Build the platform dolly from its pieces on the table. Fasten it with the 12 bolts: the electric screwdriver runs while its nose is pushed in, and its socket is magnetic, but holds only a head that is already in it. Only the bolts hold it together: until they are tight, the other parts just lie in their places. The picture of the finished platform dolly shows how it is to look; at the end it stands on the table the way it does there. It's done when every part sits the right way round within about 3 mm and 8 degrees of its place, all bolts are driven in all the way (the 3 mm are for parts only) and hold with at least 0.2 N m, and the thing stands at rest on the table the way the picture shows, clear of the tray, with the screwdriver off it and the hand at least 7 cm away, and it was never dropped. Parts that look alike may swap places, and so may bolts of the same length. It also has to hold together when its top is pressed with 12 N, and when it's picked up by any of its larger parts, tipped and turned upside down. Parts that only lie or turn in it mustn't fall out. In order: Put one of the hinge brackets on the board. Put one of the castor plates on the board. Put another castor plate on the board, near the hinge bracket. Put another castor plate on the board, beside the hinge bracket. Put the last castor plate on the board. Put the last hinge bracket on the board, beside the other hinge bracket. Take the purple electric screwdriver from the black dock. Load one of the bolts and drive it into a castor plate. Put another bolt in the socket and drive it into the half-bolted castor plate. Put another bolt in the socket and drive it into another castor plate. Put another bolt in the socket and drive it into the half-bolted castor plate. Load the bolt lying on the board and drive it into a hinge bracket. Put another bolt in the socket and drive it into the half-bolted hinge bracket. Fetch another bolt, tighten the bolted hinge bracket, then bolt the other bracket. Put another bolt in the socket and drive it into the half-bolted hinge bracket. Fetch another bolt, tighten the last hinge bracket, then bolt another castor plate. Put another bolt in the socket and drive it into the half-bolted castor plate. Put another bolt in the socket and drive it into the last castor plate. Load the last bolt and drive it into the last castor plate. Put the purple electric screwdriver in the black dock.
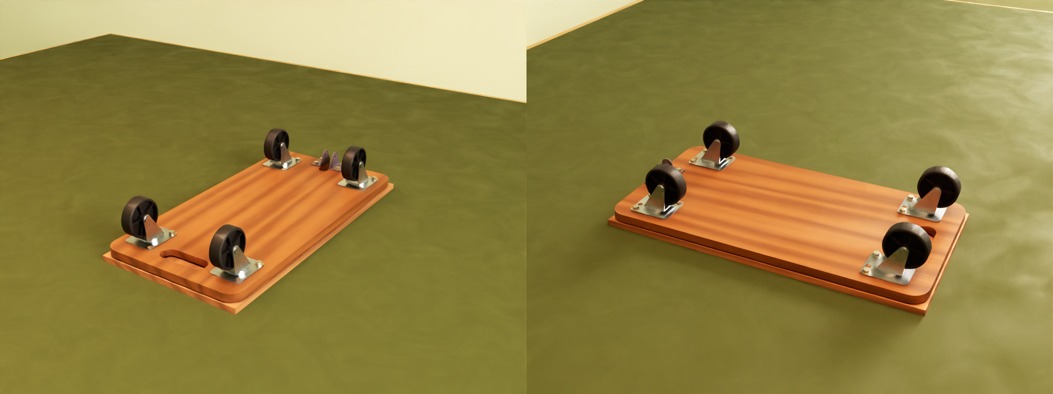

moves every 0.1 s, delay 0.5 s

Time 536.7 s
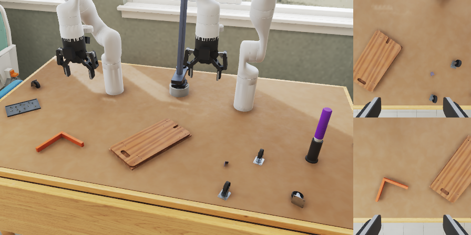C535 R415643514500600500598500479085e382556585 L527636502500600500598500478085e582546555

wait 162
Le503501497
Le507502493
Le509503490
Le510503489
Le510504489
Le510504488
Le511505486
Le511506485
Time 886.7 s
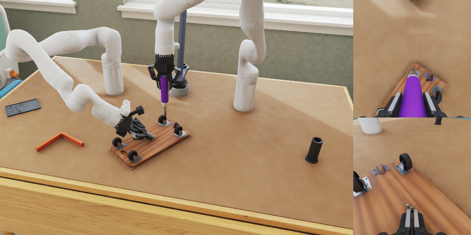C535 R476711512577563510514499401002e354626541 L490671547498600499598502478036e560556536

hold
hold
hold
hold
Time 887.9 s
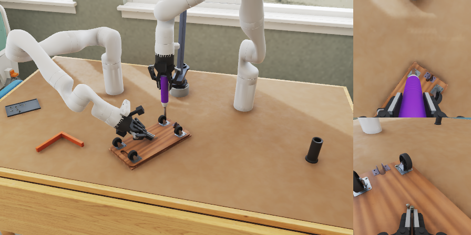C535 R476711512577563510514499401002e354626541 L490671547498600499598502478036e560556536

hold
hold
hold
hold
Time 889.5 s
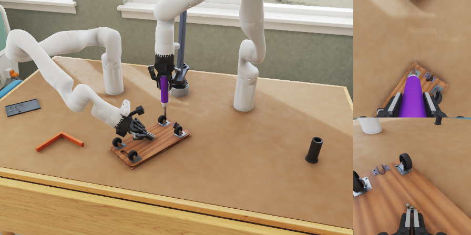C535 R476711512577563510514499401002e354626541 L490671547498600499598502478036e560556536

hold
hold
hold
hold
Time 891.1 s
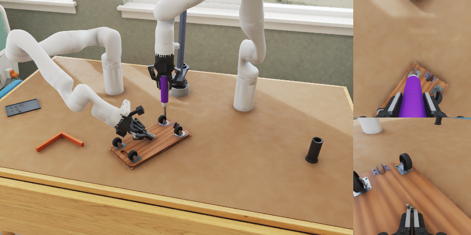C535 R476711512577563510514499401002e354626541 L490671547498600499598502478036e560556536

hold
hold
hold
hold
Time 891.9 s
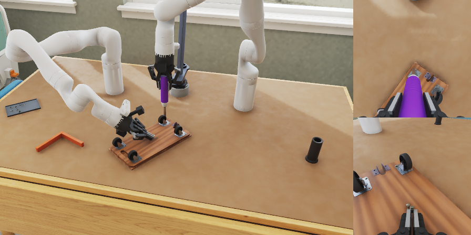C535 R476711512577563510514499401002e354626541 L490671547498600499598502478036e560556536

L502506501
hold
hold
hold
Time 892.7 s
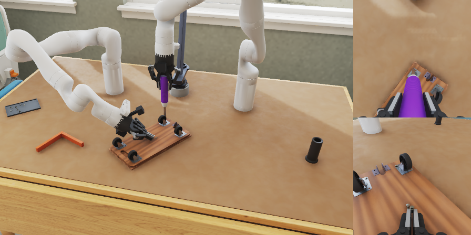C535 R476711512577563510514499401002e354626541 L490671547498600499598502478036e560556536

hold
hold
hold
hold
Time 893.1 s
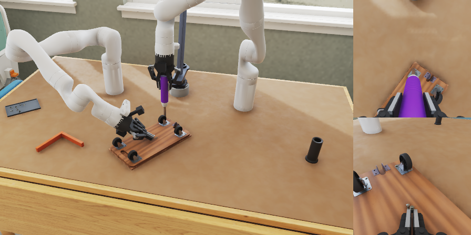C535 R476711512577563510514499401002e354626541 L490671547498600499598502478036e560556536

hold
hold
hold
hold
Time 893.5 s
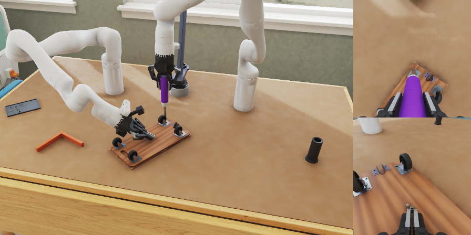C535 R476711512577563510514499401002e354626541 L490671547498600499598502478036e560556536

hold
hold
hold
hold
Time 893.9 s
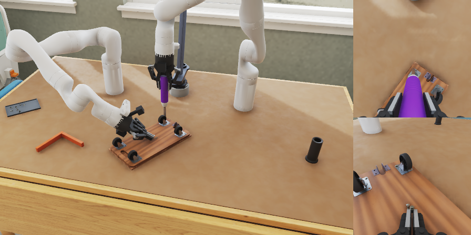C535 R476711512577563510514499401002e354626541 L490671547498600500598502478036e560556536

hold
hold
hold
hold
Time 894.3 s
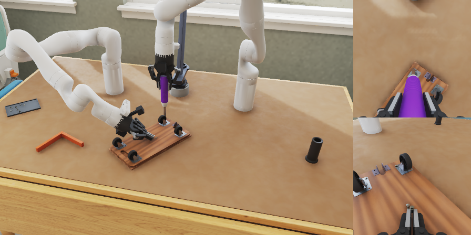C535 R476711512577563510514499401002e354626541 L490671547498600499598502478036e560556536

hold
hold
hold
hold
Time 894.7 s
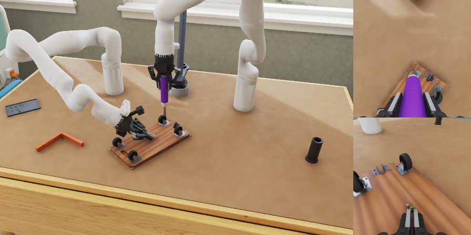C535 R476711512577563510514499401002e354626541 L490671547498600500598502478036e560556536

hold
hold
hold
hold
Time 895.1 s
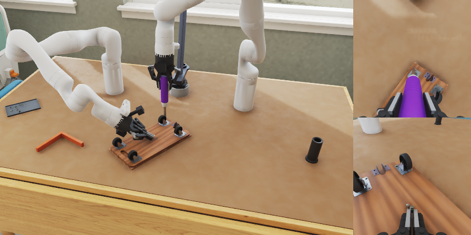C535 R476711512577563510514499401002e354626541 L490671547498600499598502478036e560556536

hold
hold
hold
hold
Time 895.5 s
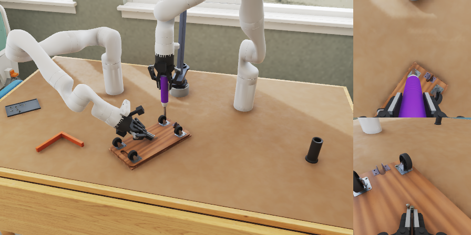C535 R476711512577563510514499401002e354626541 L490671547498600499598502478036e560556536

hold
hold
hold
hold
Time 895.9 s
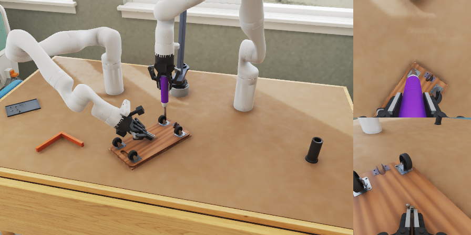C535 R476711512577563510514499401002e354626541 L490671547498600499598502478036e560556536

hold
hold
hold
hold
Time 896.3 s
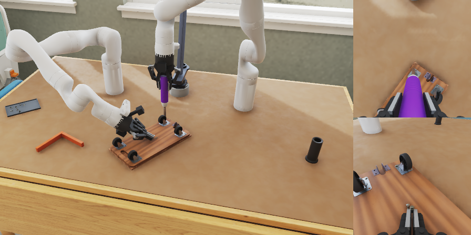C535 R476711512577563510514499401002e354626541 L490671547498600499598502478036e560556536

hold
hold
hold
hold
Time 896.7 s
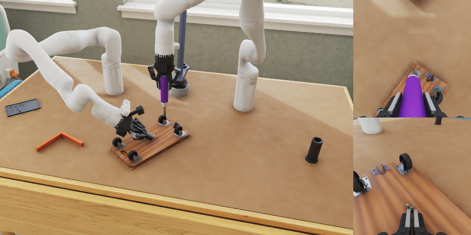C535 R476711512577563510514499401002e354626541 L490671547498600500598502478036e560556536

hold
hold
hold
hold
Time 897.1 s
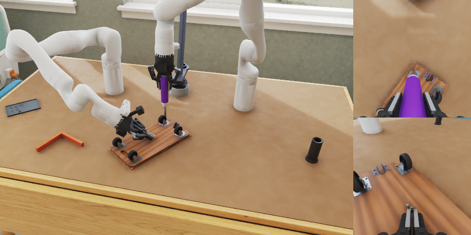C535 R476711512577563510514499401002e354626541 L490671547498600499598502478036e560556535

hold
hold
hold
hold
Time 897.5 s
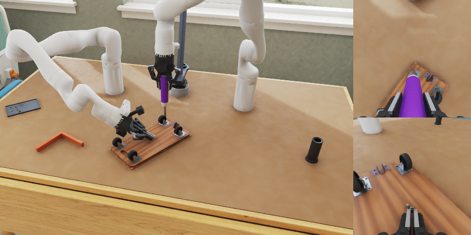C535 R476711512577563510514499401002e354626541 L490671547498600499598502478036e560556535

hold
hold
hold
hold
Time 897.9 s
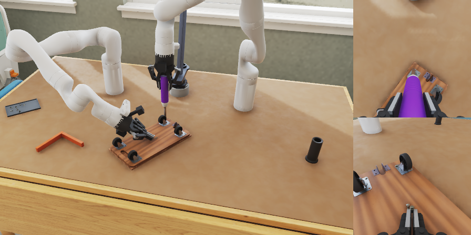C535 R476711512577563510514499401002e354626541 L490671547498600499598502478036e560556536

hold
hold
hold
hold
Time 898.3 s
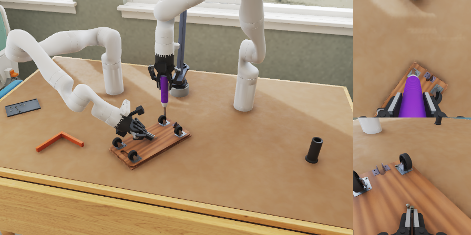C535 R476711512577563510514499401002e354626541 L490671547498600500598502478036e560556536

hold
hold
hold
hold
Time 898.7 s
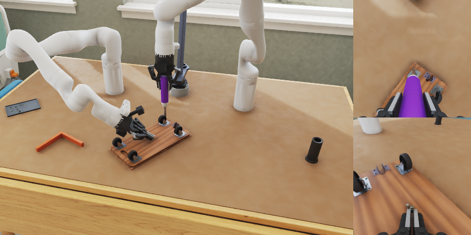C535 R476711512577563510514499401002e354626541 L490671547498600499598502478036e560556536

hold
hold
hold
hold
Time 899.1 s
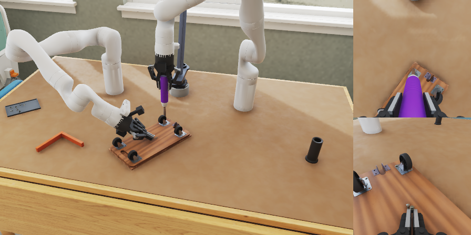C535 R476711512577563510514499401002e354626541 L490671547498600500598502478036e560556536

hold
hold
hold
hold
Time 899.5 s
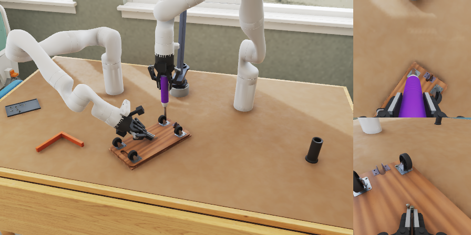C535 R476711512577563510514499401002e354626541 L490671547498600499598502478036e560556535

hold
hold
hold
hold
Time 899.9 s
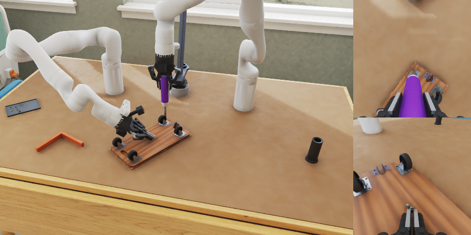C535 R476711512577563510514499401002e354626541 L490671547497600500598502478036e560556536

hold
hold
hold
hold
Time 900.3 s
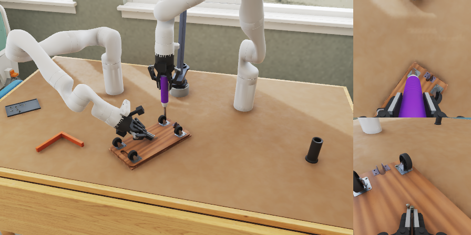C535 R476711512577563510514499401002e354626541 L490671547498600500598502478036e560556536

hold
hold
hold
hold
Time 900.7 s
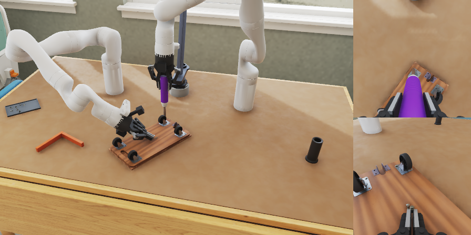C535 R476711512577563510514499401002e354626541 L490671547498600500598502478036e560556536

hold
hold
hold
hold
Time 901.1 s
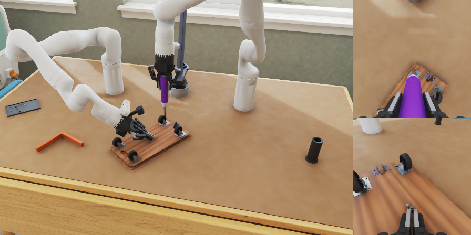C535 R476711512577563510514499401002e354626541 L490671547498600499598502478036e560556535

hold
hold
hold
hold
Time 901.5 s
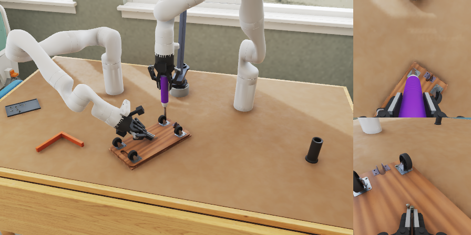C535 R476711512577563510514499401002e354626541 L490671547498600499598502478036e560556535

hold
hold
hold
hold
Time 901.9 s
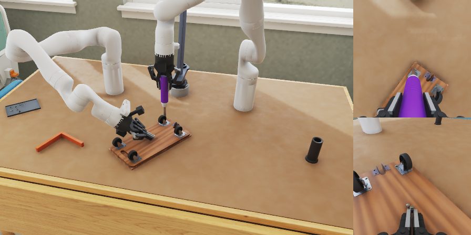C535 R476711512577563510514499401002e354626541 L490671547497600500598502478036e560556536

L503504501
L502502500
L502497500
L501492501
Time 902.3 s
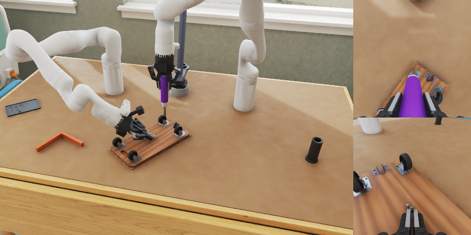C535 R476711512577563510514499401002e354626541 L490671547498600500598502478036e560556536

L501484500
R500504500 L500474498
R500502500 L501465496500500502500
R499498500 L502462489499500504500
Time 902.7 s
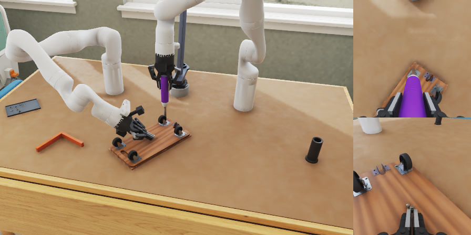C535 R476711512577563510514499401002e354626541 L490671547498600500598502478036e560556536

R496491499 L505463478499500508500
R493485498 L507468469498500511500
R492485498 L509480465498500513500
R492488499 L509491467498500514500
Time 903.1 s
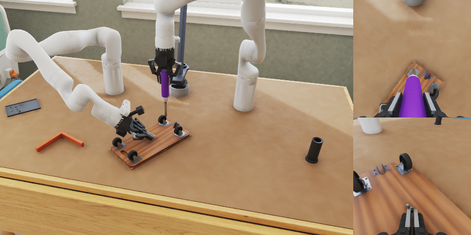C535 R476711512577563510514499401002e354626541 L491663547498600500598502478036e563554537

R493492499 L510500465498499514500e536499507
R496497499 L510509464498499515500
L510518464498500514500
R502503500 L507522471499500512500
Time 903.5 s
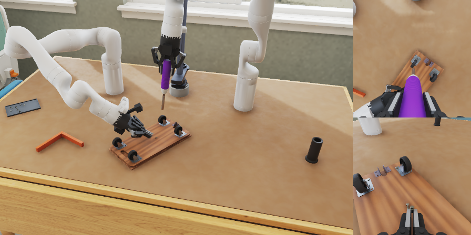C535 R474707511576564510514499401002e353623543 L493648537485599498596515478036e578549545

R504504501 L502521480499500509500
L500516490
L499509495
R500500500 L498503499500500501500
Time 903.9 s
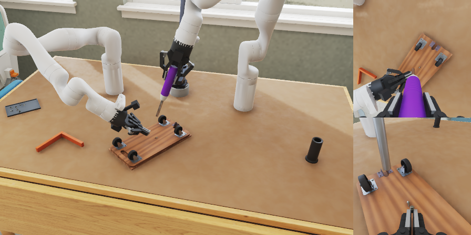C535 R471704511576564510514499401002e352621545 L497651522464593495591534478036e593548549

hold
hold
hold
hold
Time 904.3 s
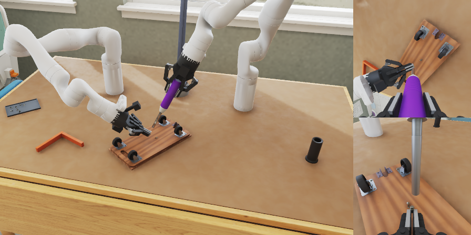C535 R472705511576564510514499401002e352622544 L498659514455589494587543477036e601552541

hold
hold
hold
hold
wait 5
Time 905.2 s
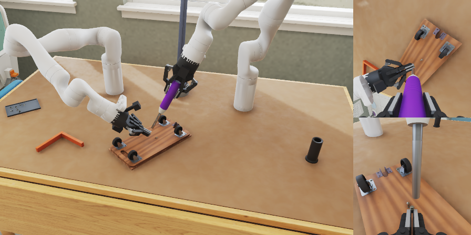C535 R472705511576564510514499401002e352622544 L498659514454589494587543477036e600553540

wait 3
L500500500
L499502501
L498504502
L497507503
L497508503
L498507502
R500499500 L498504501
L499502500
L499501500
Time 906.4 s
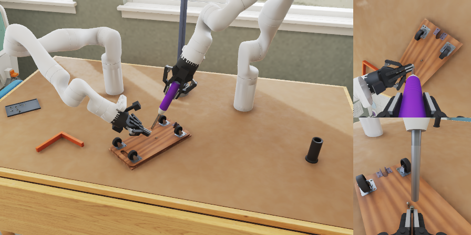C535 R472705511576564510514499401002e352621544 L497661515454589494587543477036e599553539

L498502500
L497504500
L497506500
L497506499
